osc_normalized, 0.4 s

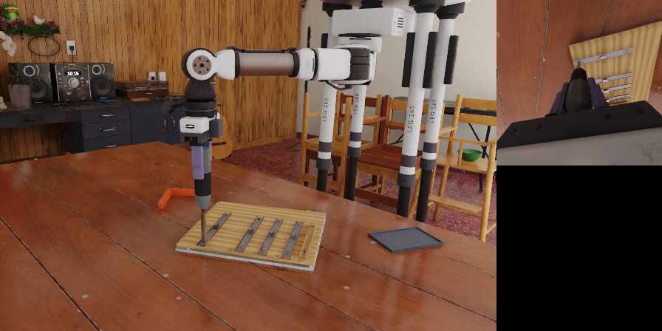R 889 -47 189, -1 1 -100, -92 -39 0, 34. Base. Camera 1497 557 439, -76 -60 -27, -62 78 2

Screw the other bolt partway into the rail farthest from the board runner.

[0.000, 0.001, 0.128, 0.000, 0.000, 0.000, 1.00, 0.000, 0.000, 0.000]
